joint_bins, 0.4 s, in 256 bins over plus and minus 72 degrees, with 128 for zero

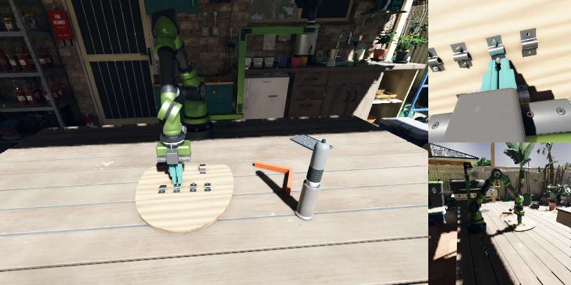R joints 26 31 21 112 -29 43 -3, 400 -59 33, 6 -1 -100, -3 -100 1, 6. Camera 906 29 422, -88 5 -47, 7 100 -2

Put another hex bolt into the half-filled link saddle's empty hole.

128 128 128 128 128 128 128 10
